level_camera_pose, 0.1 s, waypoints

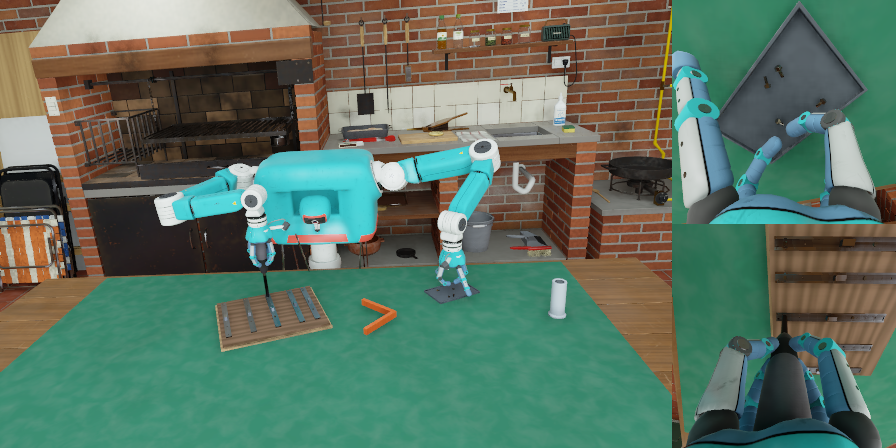R -281 639 1501, 0 100 1, -48 1 -88, 22, tips 0 -17 123, 17 0 123, 0 19 122, -19 0 123. L 321 765 1499, 0 100 0, -94 0 -34, 12, tips 0 13 111, 96 0 109, 0 -13 111, -92 0 112. Base. Camera 1543, -2 33 94, 100 7 0
R430660625500600501452501412022t500500500i500500500m500500500r500500500 L580691625500600500406500466012t500500500i500500500m500500500r500500500 B500500500

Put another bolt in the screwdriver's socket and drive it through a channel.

R430661625500600502452501412008t501521487i470497480m506471482r527498484 Li501500499r496500496
